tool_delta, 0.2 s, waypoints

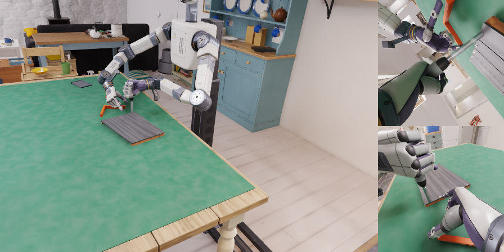R -357 688 1535, 68 73 -2, -4 1 -100, 71, tips 15 -12 123, 15 106 124, 7 43 74, -10 41 66, -21 39 60. L -327 575 1432, -48 10 -87, 87 -10 -48, 0, tips 34 -65 103, 20 -39 66, 5 -39 66, -10 -35 61, -22 -34 57. Base. Camera 733, 3 46 89, 100 -6 0

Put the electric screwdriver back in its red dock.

R500500500500500500501t500500500i501500500m500500500l499500500 L504500500500499501500t499500499i500493490m499492493r499491496l500494492 B500500500
